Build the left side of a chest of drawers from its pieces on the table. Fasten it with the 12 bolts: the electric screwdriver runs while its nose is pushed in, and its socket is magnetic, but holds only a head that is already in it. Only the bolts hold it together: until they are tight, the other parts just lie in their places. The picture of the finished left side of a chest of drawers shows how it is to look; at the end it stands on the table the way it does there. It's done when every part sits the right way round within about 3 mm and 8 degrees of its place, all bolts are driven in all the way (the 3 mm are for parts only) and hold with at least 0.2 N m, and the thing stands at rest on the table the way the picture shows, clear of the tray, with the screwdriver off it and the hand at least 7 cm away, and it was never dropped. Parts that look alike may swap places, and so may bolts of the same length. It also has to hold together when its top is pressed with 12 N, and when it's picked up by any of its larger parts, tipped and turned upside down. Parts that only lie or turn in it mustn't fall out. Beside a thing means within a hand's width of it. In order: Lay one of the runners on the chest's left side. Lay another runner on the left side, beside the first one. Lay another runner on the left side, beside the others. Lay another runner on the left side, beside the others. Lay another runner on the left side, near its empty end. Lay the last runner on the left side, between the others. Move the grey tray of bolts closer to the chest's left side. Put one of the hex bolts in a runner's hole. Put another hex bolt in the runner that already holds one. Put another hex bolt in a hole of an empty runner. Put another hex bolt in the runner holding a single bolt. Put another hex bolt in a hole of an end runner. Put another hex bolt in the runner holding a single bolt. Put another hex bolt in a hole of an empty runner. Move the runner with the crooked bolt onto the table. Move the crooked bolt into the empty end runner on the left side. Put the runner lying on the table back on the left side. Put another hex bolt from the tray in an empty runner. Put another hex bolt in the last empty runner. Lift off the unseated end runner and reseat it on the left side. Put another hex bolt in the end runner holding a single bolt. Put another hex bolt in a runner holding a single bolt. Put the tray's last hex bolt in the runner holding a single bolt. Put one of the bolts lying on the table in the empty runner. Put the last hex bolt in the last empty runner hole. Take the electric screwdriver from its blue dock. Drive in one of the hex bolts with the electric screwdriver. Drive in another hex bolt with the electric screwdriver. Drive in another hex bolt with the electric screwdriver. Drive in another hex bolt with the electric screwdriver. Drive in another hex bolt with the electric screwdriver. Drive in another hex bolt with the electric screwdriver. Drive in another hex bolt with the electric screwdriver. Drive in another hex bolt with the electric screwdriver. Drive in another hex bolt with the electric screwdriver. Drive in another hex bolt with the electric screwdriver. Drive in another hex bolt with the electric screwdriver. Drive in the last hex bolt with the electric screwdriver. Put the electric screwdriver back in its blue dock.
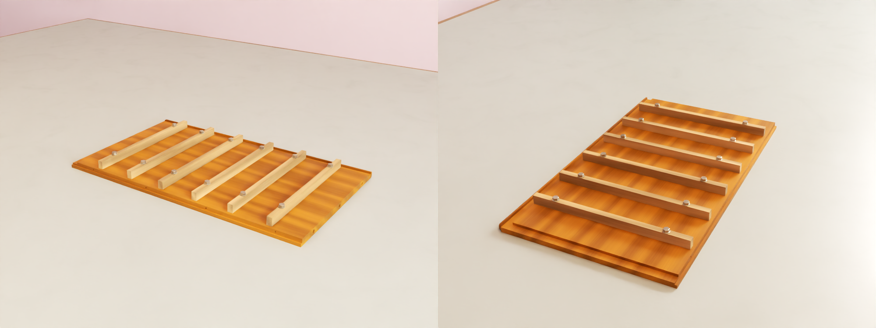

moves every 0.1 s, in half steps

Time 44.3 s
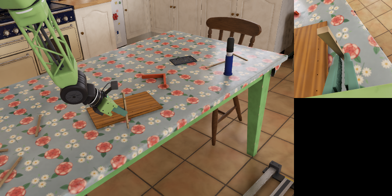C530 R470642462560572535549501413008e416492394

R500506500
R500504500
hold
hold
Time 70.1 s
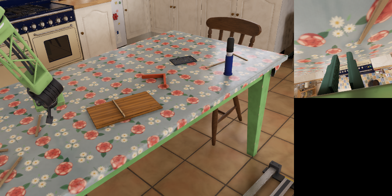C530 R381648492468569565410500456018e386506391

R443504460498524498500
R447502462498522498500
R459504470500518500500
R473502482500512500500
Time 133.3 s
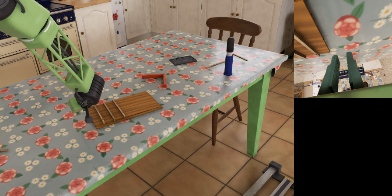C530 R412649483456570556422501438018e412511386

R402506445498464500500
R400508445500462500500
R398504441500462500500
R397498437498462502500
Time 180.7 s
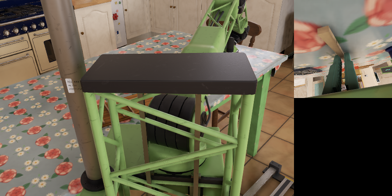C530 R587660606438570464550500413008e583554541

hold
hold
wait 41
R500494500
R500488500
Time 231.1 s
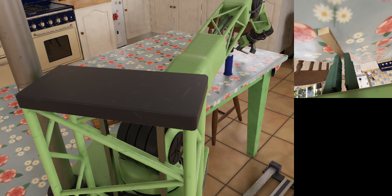C530 R628648638473570566407500462008e588551512

R500450500
R500464502
R500474502
R500490502
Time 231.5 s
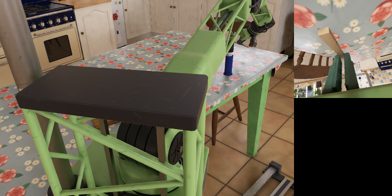C530 R628640638473570566407500462008e587546510

hold
hold
hold
hold
B496502508
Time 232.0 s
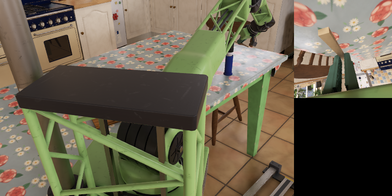C530 R628639638473570566407500462008e587546510

B488507525
B480512543
B476515552
B478515549
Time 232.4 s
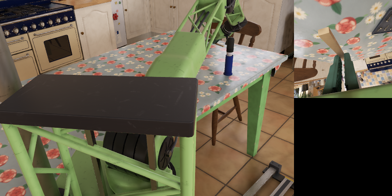C530 R584639647465570562413500451008e564546515

B484512536
B493506518
hold
hold
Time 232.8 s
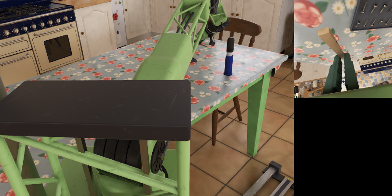C530 R567639649462570560415500447008e549546516

hold
hold
hold
hold
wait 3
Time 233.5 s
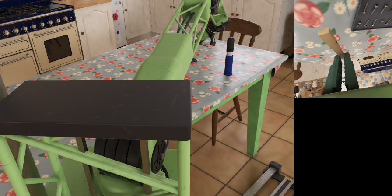C530 R568639649462570560415500447008e549546516

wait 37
R499500496498500498500
R496500490493498495500
R493500483488498490500
R490500477481498485500
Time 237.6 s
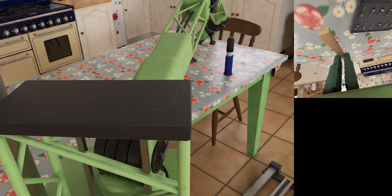C530 R567639648463573558416500446008e548544516

R489498467475496480500
R488500459470494474500
R487502457469494472500
R486500460470496474500
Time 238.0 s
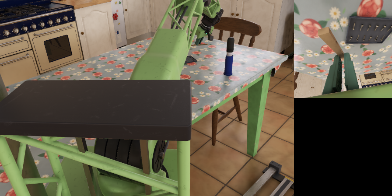C530 R564640639476588540418504443008e541538516

R488500459468496475500
R485500456467494473500
R487502454467494473500
R489500453468496475500
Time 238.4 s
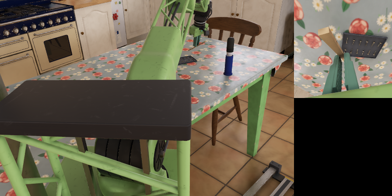C530 R562639630492598519421506439008e533535518

R489502455468496475500
R487500457467494473500
R485498458467494473500
R487500457467496473500
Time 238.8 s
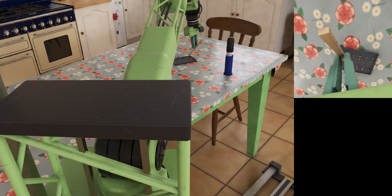C530 R559639621511599497425506435008e524535521

R487500456468496475500
R485498456468494475500
R487496456467494473500
R489494453467496473500
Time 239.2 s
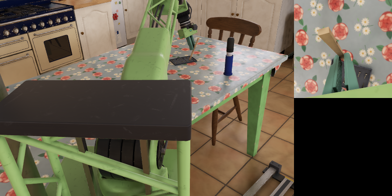C530 R557639612529592476428505431008e516537524

R491496455468496475500
R491498457470496474500
R492504461472496476500
R488508465477496481500
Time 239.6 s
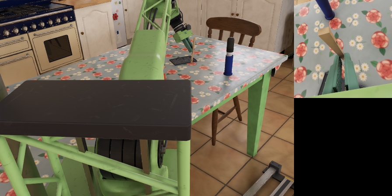C530 R555638603546579459431502428008e509541526

R490514477484498486500
R496518486489498492500
R499520494
R500514498
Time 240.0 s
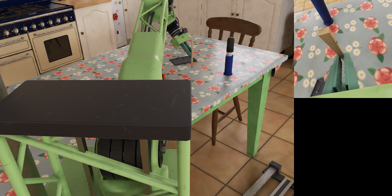C530 R554642600551572453432501427008e506545528

R498508500
R500506502
R500504502
hold
